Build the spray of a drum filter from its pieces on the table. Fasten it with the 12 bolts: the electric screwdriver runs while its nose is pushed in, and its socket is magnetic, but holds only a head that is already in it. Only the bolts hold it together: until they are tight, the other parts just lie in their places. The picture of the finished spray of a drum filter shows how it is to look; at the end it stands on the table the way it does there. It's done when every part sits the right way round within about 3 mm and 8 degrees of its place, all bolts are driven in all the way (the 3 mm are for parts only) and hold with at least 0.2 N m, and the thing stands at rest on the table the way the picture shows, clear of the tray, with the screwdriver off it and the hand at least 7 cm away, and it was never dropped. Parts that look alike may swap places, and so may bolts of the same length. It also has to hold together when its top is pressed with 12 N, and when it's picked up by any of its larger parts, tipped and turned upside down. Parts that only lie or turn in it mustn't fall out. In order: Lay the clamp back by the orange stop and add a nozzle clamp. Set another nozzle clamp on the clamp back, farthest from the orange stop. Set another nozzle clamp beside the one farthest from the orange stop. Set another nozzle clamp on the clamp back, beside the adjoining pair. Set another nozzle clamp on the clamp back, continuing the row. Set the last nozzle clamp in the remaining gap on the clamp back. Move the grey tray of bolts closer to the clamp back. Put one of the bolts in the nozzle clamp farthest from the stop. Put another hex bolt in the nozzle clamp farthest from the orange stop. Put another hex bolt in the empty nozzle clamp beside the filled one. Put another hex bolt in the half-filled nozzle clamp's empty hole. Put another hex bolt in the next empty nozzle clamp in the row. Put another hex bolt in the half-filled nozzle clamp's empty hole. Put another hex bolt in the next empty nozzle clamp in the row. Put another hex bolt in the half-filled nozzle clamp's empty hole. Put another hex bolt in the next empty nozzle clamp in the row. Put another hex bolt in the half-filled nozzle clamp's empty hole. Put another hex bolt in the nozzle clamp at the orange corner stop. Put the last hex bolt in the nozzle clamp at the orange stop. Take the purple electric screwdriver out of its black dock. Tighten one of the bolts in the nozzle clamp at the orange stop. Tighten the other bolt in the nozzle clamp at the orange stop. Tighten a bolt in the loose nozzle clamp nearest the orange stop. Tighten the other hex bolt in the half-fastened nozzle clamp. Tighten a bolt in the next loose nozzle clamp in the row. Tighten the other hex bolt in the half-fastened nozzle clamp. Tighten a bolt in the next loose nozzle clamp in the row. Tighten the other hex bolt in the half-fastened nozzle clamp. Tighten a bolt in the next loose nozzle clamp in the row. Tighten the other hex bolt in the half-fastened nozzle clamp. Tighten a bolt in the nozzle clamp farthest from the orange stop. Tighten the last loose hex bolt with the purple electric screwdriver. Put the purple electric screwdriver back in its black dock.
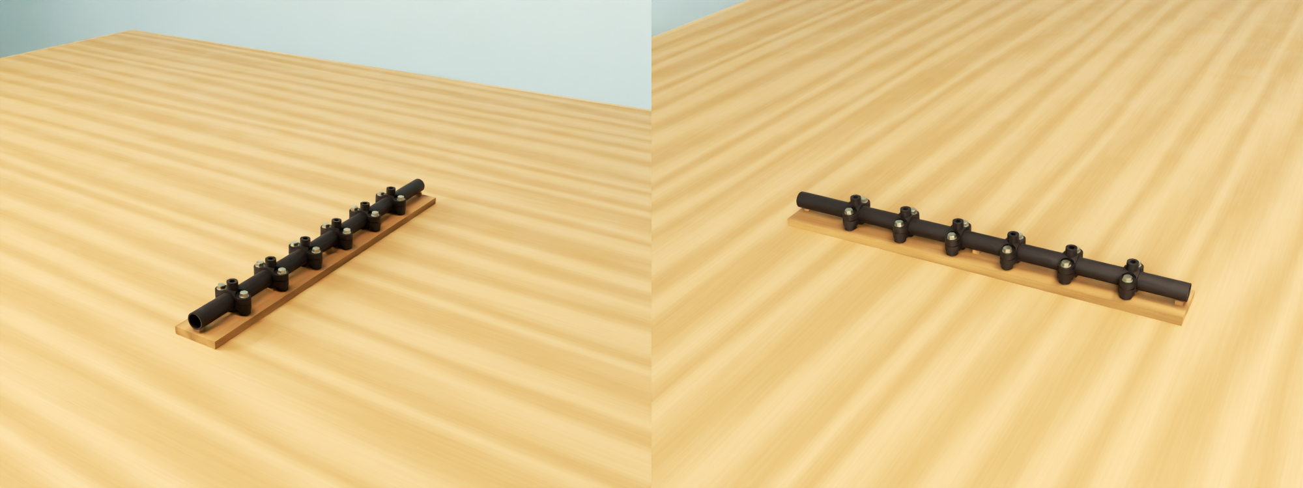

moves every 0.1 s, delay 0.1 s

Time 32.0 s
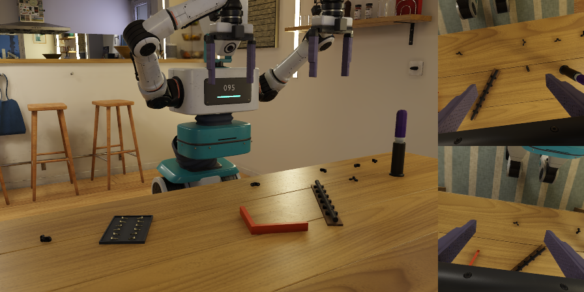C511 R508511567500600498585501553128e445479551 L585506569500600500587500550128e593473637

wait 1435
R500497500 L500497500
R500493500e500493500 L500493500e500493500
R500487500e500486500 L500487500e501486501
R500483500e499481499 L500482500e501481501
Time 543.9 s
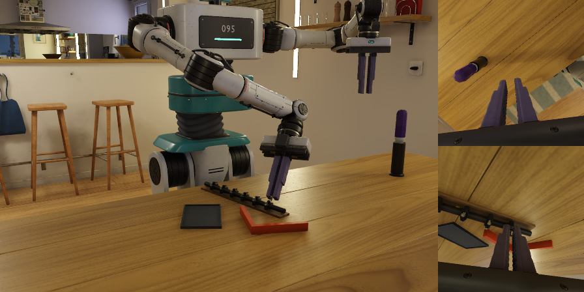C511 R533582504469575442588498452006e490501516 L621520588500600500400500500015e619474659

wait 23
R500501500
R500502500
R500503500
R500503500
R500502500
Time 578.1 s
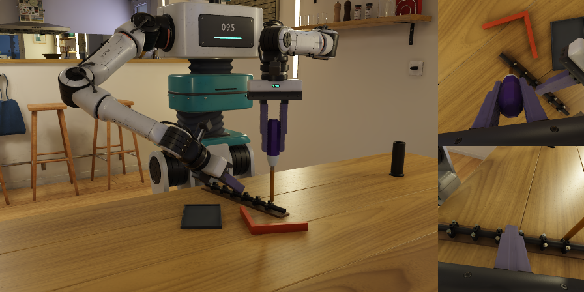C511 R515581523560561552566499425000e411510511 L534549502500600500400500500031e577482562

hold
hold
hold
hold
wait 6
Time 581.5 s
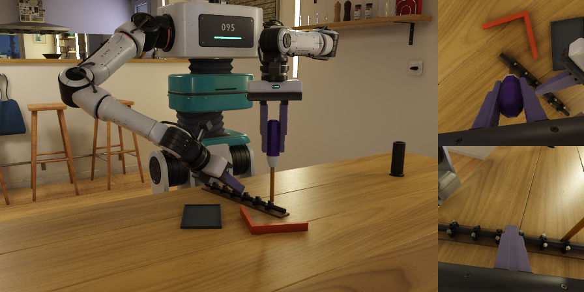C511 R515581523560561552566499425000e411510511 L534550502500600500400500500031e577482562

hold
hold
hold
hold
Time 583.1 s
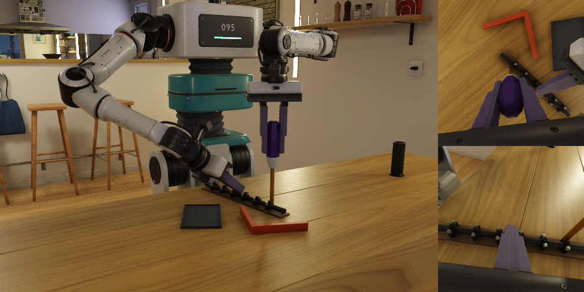C511 R515581523560561552566499425000e411510511 L534550502500600500400500500031e577483562

hold
hold
hold
L500505500
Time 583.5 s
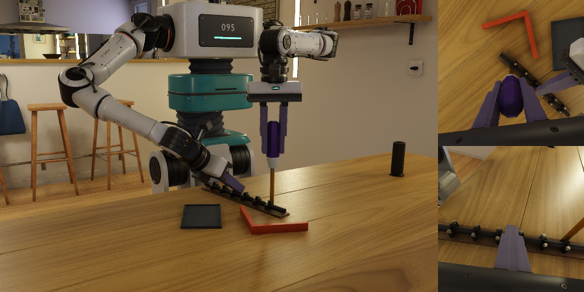C511 R515581523560561552566499425000e411510511 L534550502500600500400500500031e577483562

hold
hold
hold
hold
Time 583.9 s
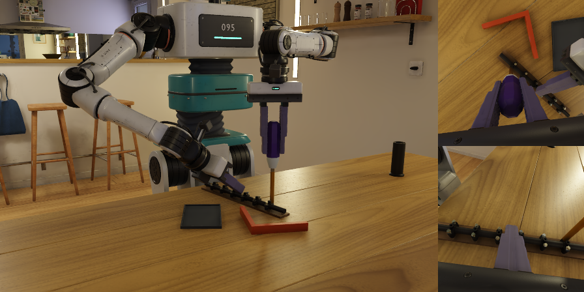C511 R515581523560561552566499425000e411510511 L534551502500600500400500500032e577483562

hold
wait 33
L500502500
L500498500
L498493499
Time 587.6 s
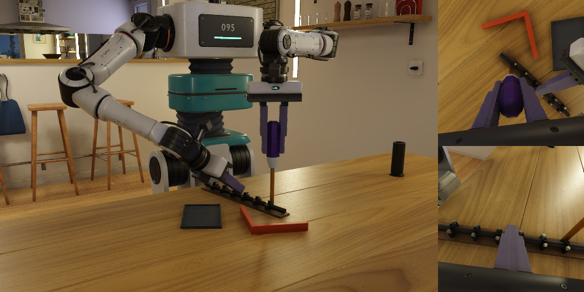C511 R515581523560561552566499425000e411510511 L534550502500600500400500500032e577482562

L495488497
L493486496
L493495495
L496502496
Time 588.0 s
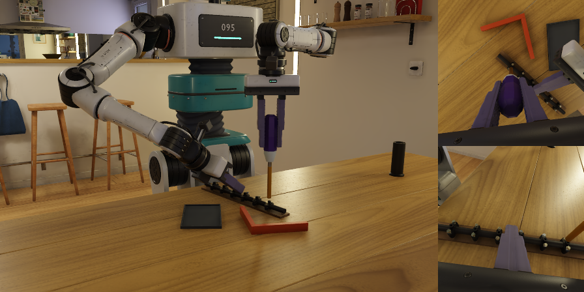C511 R515581523560561552566499425000e411510511 L532546501500600500400500500031e575480561

hold
hold
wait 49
L500500499
L499500497
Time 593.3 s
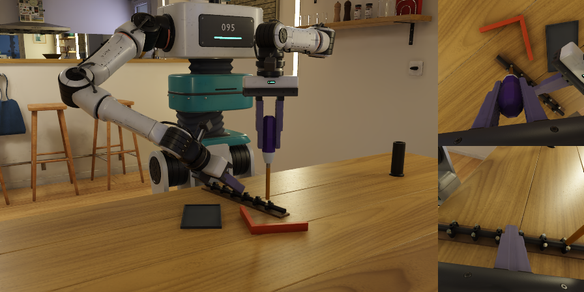C511 R515581522560561552566499425000e411510511 L531547500500600500400500500031e574481561

L499501496
L498501496
L498502496
L499504498
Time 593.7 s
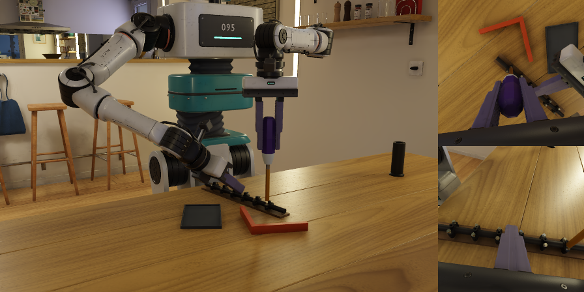C511 R515581522560561552566499425000e411510511 L531548499500600500400500500031e572481560

L500505499
L501505500
L501506499
L501506499
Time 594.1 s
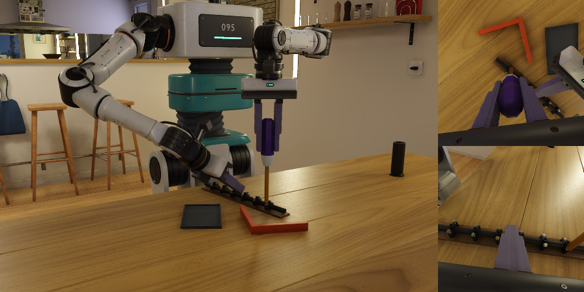C511 R515581522560561552566499425000e411510511 L531549499500600500400500500031e571481560

hold
L500506500
L500505500
L500505500
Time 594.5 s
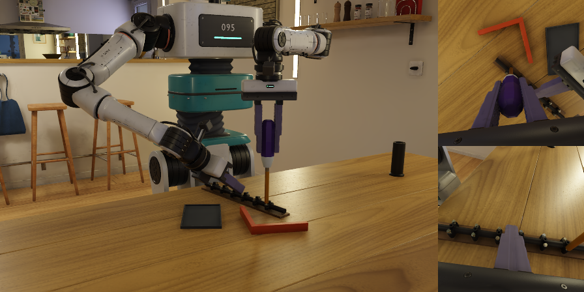C511 R515581522560561552566499425000e411510511 L531549499500600500400500500031e571482560

hold
hold
hold
hold
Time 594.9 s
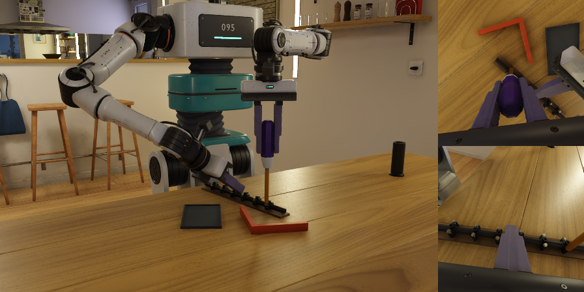C511 R515581522560561552566499425000e411510511 L531550499500600500400500500031e571482560

hold
L501504499
hold
L501505500
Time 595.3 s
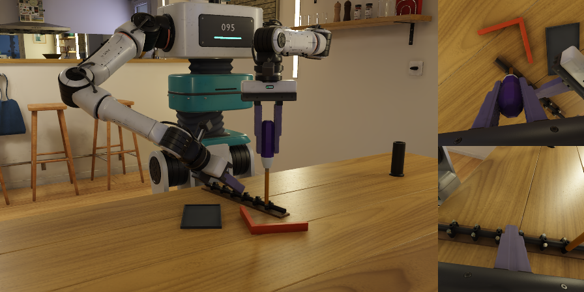C511 R515581522560561552566499425000e411510511 L531550499500600500400500500031e571482560

hold
hold
hold
hold
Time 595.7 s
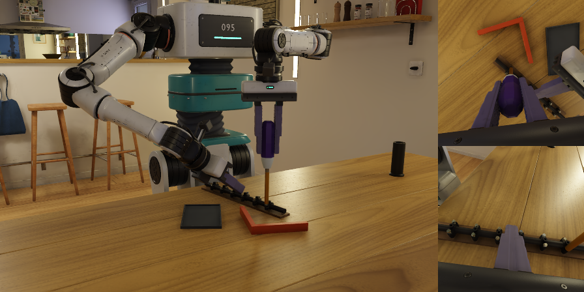C511 R515581522560561552566499425000e411510511 L531550499500600500400500500031e572482560

hold
L501505499
hold
hold
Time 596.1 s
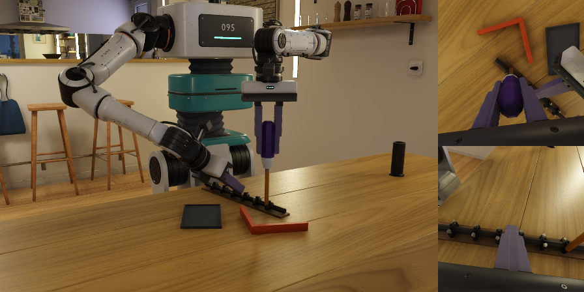C511 R515581522560561552566499425000e411510511 L531550499500600500400500500031e571482560

L500505500
hold
hold
hold
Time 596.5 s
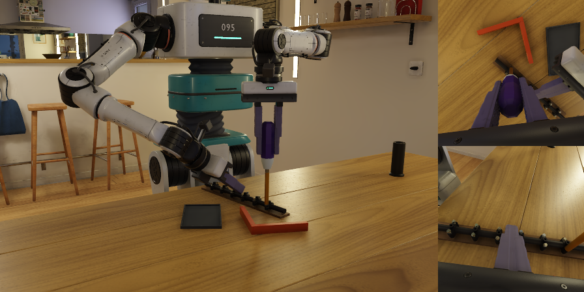C511 R515581522560561552566499425000e411510511 L531550499500600500400500500031e571482560

hold
hold
hold
hold
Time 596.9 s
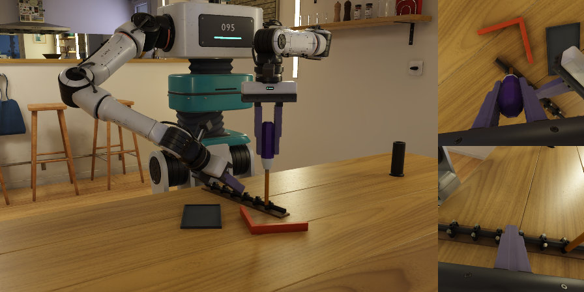C511 R515581522560561552566499425000e411510511 L531550499500600500400500500031e571482560

hold
hold
L501505500
hold
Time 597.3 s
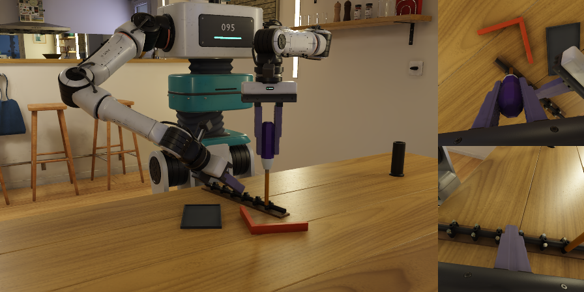C511 R515581522560561552566499425000e411510511 L531550499500600500400500500031e571482560

hold
hold
hold
hold
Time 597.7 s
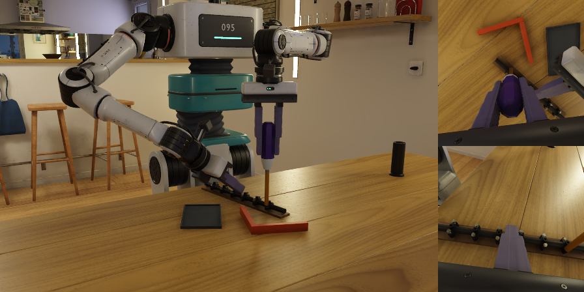C511 R515581522560561552566499425000e411510511 L531551499500600500400500500031e572482560

hold
hold
hold
hold
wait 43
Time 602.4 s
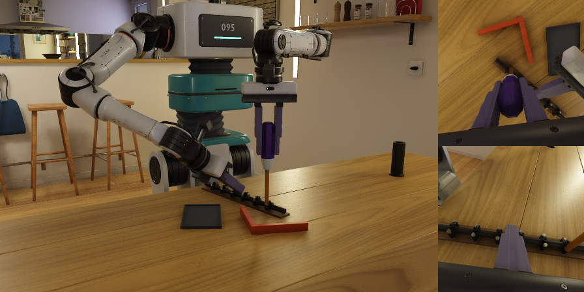C511 R515581522560561552566499425000e411510511 L531551499500600500400500500031e572482560

hold
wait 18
L500501500
L500496500
L497491504
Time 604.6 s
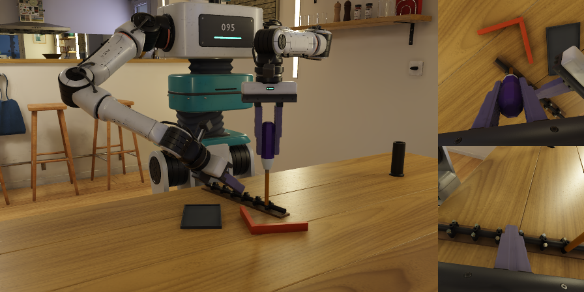C511 R515581522560561552566499425000e411510511 L531550499500600500400500500031e572482560

L494485510
L490487516
L489496518
L492502514
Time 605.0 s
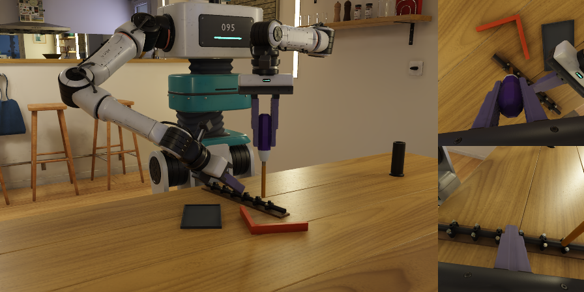C511 R515581522560561552566499425000e411510511 L527546505500600499400500500031e575480561

L496503507
L498503503
hold
hold
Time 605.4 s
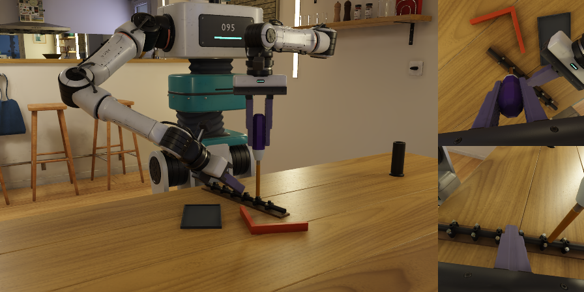C511 R515581522560561552566499425000e411510511 L526547507500600500400500500031e575481561

L500499499
hold
hold
hold
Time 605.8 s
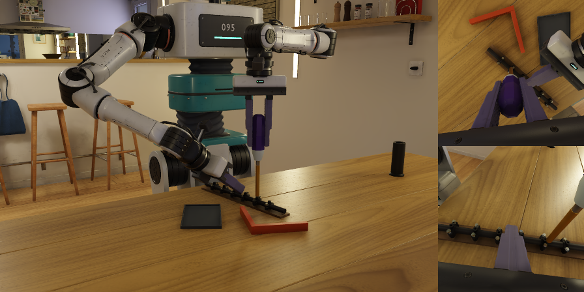C511 R515581522560561552566499425000e411510511 L526547507500600500400500500031e575481561

hold
hold
hold
hold
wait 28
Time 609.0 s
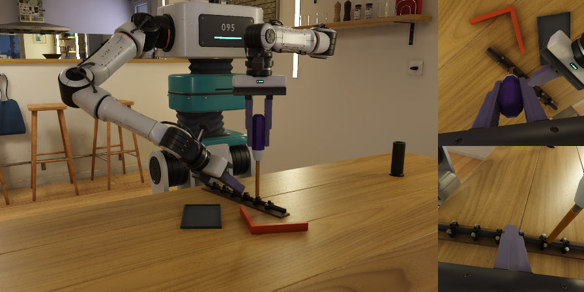C511 R515581522560561552566499425000e411510511 L526547507500600500400500500031e575481561

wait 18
L499500499
L498500499
L497500500
L496500500
L497501499
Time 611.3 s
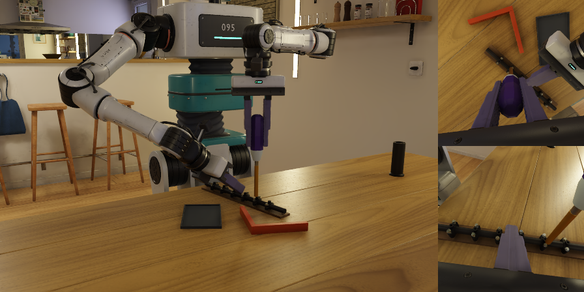C511 R515581522560561552566499425000e411510511 L524547507500600500400500500031e574481561

L498502499
L499502499
L500502500
L500502500
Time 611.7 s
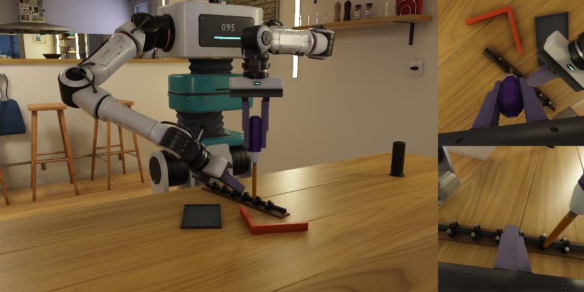C511 R515581522560561552566499425000e411510511 L523548507500600500400500500031e574482561

L501503500
L501505499
L501506499
L500505500
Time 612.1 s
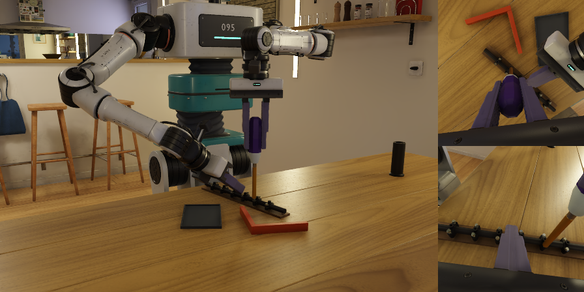C511 R515581522560561552566499425000e411510511 L523549507500600500400500500031e574482561

hold
hold
hold
hold
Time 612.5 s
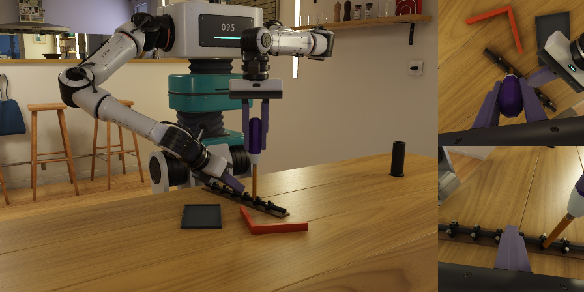C511 R515581522560561552566499425000e411510511 L524549507500600500400500500031e574482561

hold
hold
hold
hold
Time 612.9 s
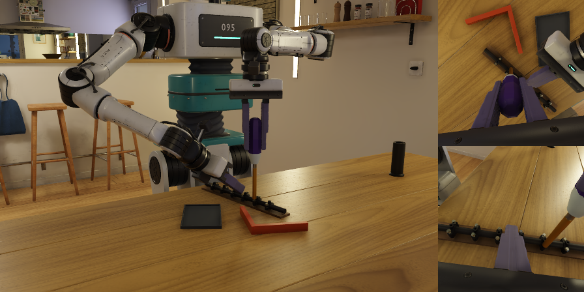C511 R515581522560561552566499425000e411510511 L524549507500600500400500500031e574482561

hold
hold
hold
hold
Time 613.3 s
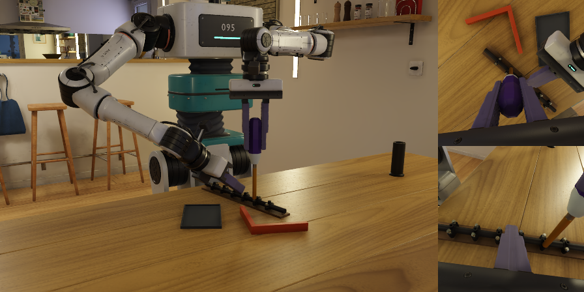C511 R515581522560561552566499425000e411510511 L524549507500600500400500500031e574482561

hold
hold
hold
hold
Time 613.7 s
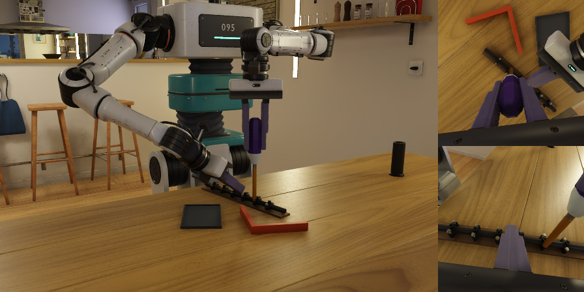C511 R515581522560561552566499425000e411510511 L524549507500600500400500500031e574482561

hold
hold
hold
hold
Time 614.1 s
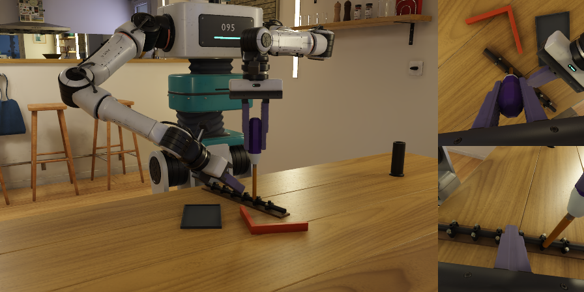C511 R515581522560561552566499425000e411510511 L524549507500600500400500500031e574482561

hold
hold
hold
hold
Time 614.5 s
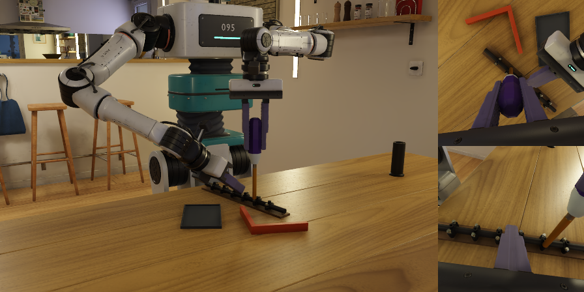C511 R515581522560561552566499425000e411510511 L524549507500600500400500500031e574482561

hold
hold
hold
hold
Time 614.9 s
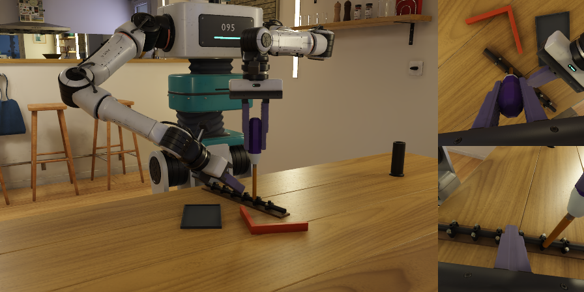C511 R515581522560561552566499425000e411510511 L524549507500600500400500500031e574482561

hold
hold
hold
hold
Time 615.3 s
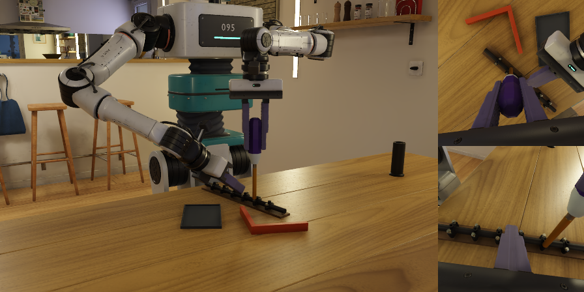C511 R515581522560561552566499425000e411510511 L524549507500600500400500500031e574482561

hold
hold
hold
L500504499
L500505499
